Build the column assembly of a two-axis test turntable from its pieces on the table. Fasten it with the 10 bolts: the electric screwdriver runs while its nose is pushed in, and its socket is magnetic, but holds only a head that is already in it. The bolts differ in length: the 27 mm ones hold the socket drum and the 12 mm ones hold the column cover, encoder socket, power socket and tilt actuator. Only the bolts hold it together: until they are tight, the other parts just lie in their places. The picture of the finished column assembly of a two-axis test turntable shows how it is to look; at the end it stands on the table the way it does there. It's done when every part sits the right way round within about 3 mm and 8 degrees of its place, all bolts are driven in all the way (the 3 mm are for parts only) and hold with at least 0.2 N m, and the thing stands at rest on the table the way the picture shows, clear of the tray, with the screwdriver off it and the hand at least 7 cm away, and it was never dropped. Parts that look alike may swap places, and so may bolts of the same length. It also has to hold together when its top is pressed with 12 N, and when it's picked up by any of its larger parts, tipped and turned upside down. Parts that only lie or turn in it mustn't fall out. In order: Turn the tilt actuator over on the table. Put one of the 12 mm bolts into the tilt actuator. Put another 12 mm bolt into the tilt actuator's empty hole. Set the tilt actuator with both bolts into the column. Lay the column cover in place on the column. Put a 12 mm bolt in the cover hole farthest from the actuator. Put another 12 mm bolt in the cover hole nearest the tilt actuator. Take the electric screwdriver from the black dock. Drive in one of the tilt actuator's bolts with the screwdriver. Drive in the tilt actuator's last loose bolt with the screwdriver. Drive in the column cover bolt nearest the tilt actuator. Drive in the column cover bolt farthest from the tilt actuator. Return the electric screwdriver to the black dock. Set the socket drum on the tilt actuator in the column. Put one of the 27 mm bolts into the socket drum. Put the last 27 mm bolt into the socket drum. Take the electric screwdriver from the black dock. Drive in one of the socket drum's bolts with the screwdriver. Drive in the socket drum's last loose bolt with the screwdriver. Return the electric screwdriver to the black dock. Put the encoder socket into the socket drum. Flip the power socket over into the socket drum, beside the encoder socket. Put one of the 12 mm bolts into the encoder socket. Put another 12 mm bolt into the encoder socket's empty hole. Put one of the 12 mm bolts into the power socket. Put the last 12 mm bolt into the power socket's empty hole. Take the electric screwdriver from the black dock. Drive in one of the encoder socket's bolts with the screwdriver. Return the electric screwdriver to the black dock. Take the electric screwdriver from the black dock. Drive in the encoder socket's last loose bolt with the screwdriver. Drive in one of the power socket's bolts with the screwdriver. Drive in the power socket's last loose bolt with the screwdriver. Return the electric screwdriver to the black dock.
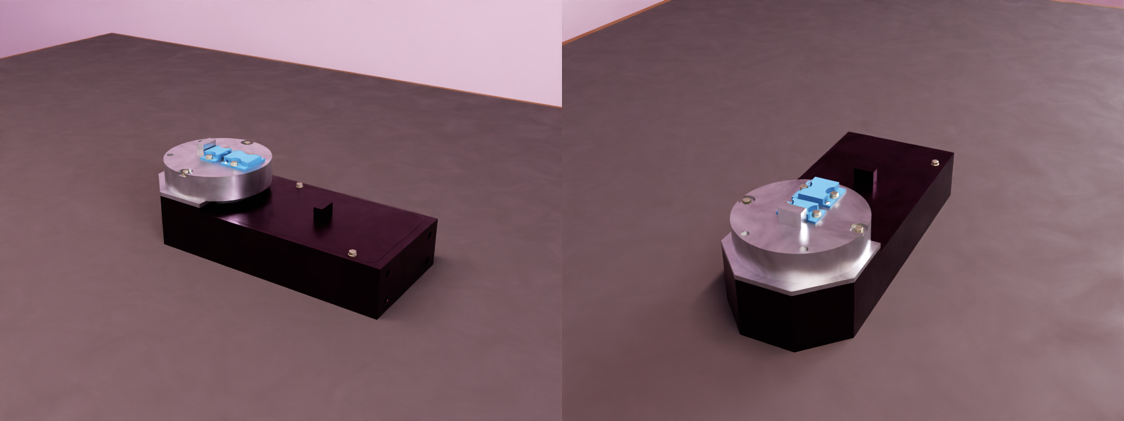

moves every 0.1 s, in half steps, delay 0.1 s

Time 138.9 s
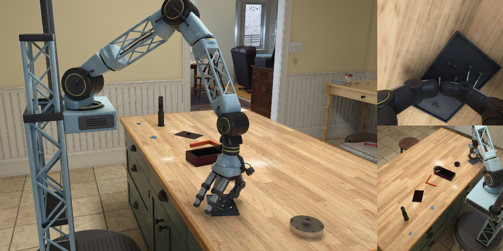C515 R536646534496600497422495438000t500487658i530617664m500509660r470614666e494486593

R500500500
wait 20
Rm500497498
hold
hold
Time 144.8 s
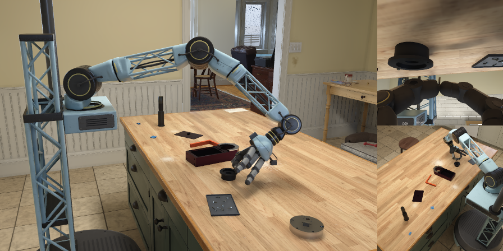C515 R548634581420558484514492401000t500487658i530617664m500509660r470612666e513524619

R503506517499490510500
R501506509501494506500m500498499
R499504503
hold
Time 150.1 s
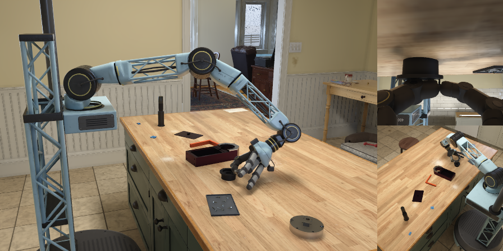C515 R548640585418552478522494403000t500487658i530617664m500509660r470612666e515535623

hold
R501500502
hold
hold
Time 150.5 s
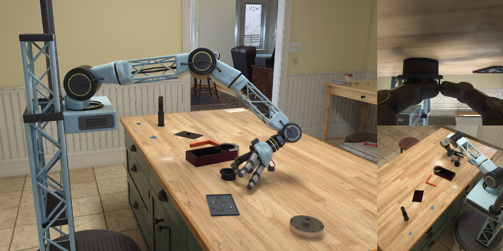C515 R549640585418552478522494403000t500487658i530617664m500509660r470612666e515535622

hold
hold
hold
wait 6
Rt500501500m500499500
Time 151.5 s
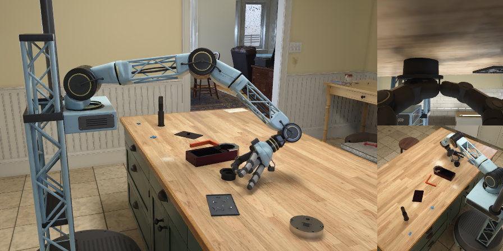C515 R549640585418552478522494403000t500487658i530617664m500509660r470612666e515535623

Rt500499500m500501500
hold
Rt500498500m500502500
Rt500497500i500502498m500504500r500504497
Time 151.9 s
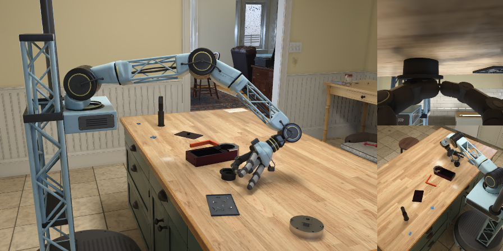C515 R549640585418552478522494403000t500487658i530617664m500510660r470612666e515535623

Rt500498500i500505496r500508495
Ri500505495r500509493
R500498500i500505496r500507495
R500494500i500505496r500504496
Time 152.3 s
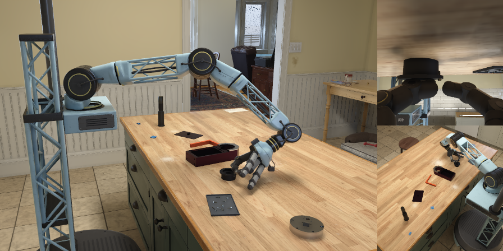C515 R549640585418552478522494403006t500484658i530619662m500513660r470620661e515535623

R500488500r500503497
R500482500i500505496
R500478500r500502499
R500480500
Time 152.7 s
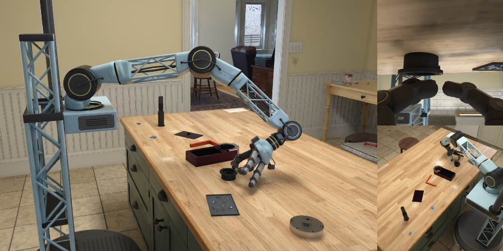C515 R549637585418552478522494403006t500484658i530623659m500514661r470624657e515533623

R500484500
R500492500
R500496500
hold
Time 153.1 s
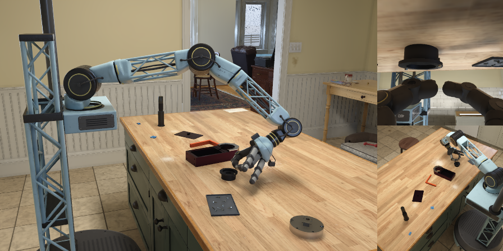C515 R549634585418553478522494403006t500484658i530624657m500514661r470624657e514531623

hold
hold
hold
hold
hold
hold
hold
hold
hold
hold
hold
hold
hold
R500500500
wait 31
Rt500498500m500502500
R500500500500504496500t500495500m500504500
R499498503499510491500
R500496504501516486500
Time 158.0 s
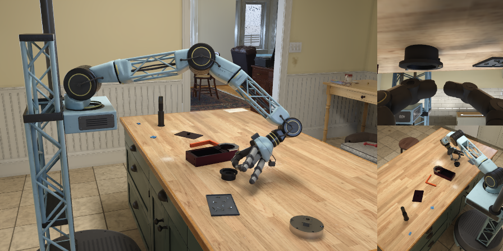C515 R549635585418554480520493402010t500482658i530625657m500516660r470624657e514530623

R501496506501520483500
R501496506501526476500
R500496507501530471500
R498494508500532469500
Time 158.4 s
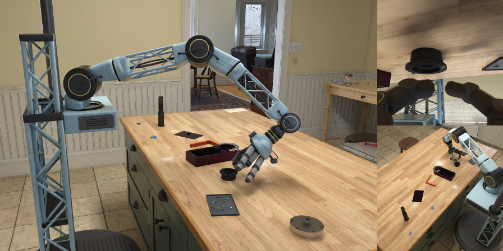C515 R549635587425565493503492400014t500480658i530625657m500518661r470624657e513522620

R499494510498532471500
R499496510497534469500
R498494508496534470500
R498494508494534468500
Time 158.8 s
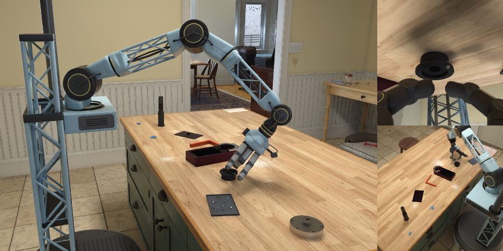C515 R549634589441580508477493403014t500480658i530625657m500518661r470624657e508507617

R500496512493532469500
R498496513490532469500
R498496513488534470500
R497494511487534471500
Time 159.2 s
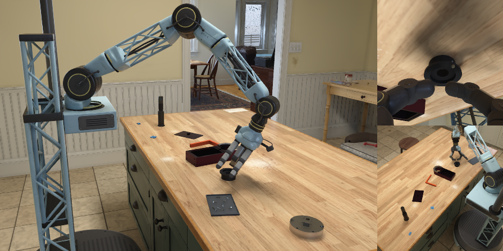C515 R549634592462591514453495412014t500480658i530625657m500518661r470624657e501493618

R496494512482534471500
R498496515480534472500
R498496515480532472500
R499496514483528476500
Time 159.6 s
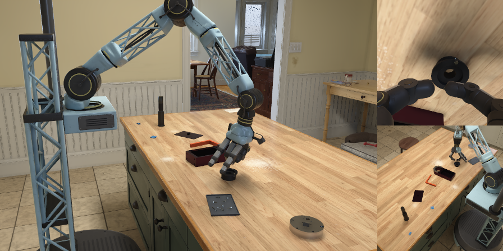C515 R549633594485598510432497427014t500480658i530625657m500518661r470624657e493480624

R498498513484524482500
R499500510487518487500
R500500507492512491500
hold
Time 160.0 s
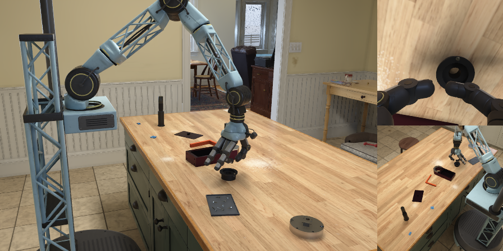C515 R550633596499600501421500439014t500480658i530625657m500518661r470624657e488475632

R500500500499502498500
hold
R500500500
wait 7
R500504500498500501500
R500510500498500504500
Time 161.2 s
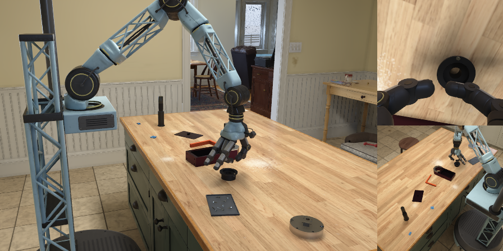C515 R550633596500600500420500441014t500480658i530625657m500518661r470624657e487474633

R500522500496500505500
R502532499494500506500
R500536500495500508500
R501532502496500505500
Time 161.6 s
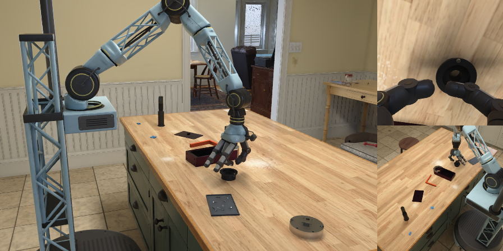C515 R550637596497600498420496441014t500480658i530625657m500518661r470624657e490478636

R500522500
R498512501
hold
R500502500
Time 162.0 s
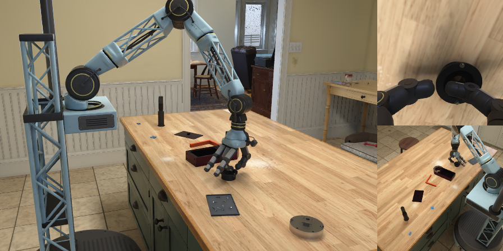C515 R550642596494600496420493441014t500480658i530625657m500518661r470624657e493483637

hold
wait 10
Rt500505500m500496500
Rt500506500m500494500
Rt500506500
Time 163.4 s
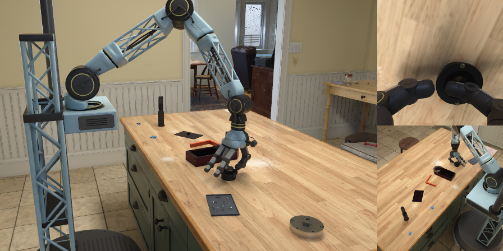C515 R550643596495600496420493441014t500480658i530625657m500517661r470624657e493483637

Rt500505500m500494500
Rt500501499m500499499
Rt500501498i500498501m500495497r500499500
Rt500504496i500494505m500490493r500496504
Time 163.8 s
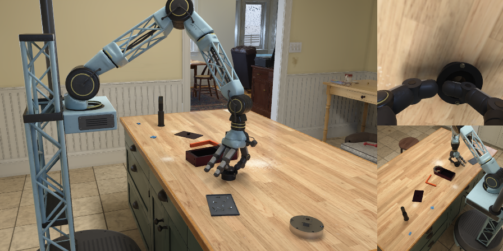C515 R550642596495600496420493441005t500485659i530625657m500513662r470624657e493483637

Rt500506496i500493506m500487492r500492507
Ri500492506r500491507
Rt500507496i500492506r500491507
Ri500492506r500493505
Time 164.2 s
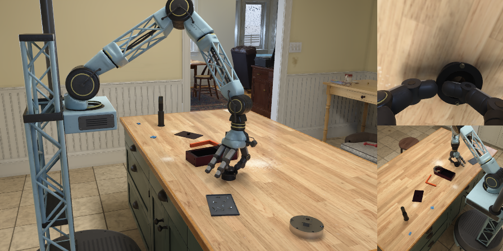C515 R550643596495600496420493441005t500484658i530618663m500513661r470617664e493483637

Ri500492505r500494504
Ri500492505
Ri500492505r500496503
Ri500492505r500496503
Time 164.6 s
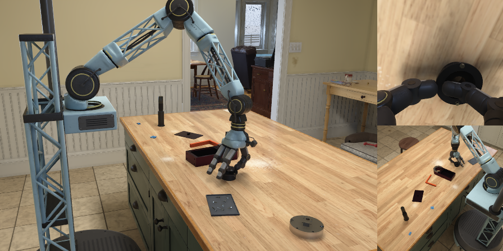C515 R550643596495600496420493441005t500484658i530608669m500513661r470608670e493483637

R500498500i500492505
R500494500r500501499
R500490500
R500486500
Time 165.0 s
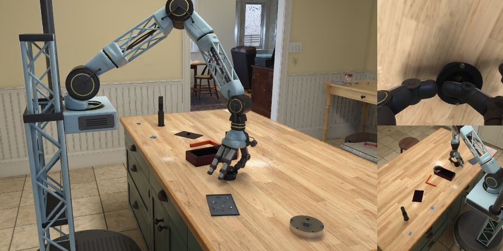C515 R550642596495600496420493441005t500484658i530599675m500513661r470605672e493483637

R500482500e492488498
R500482500
R500484500
R500488500
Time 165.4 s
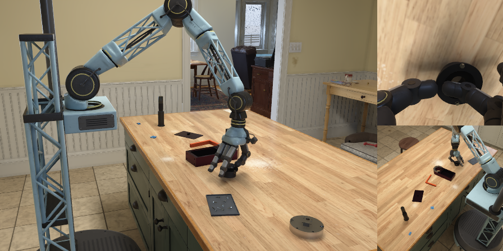C515 R550639596495600496420493441005t500484658i530598675m500513661r470603673e491480637

R499492498
R499494498
hold
hold
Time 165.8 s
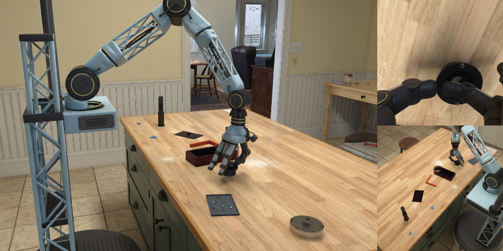C515 R550637596495600496420493441005t500484658i530598675m500513661r470603673e490479637

R500500500m500487492
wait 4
R500496500
R498492501
R499486503500496500500
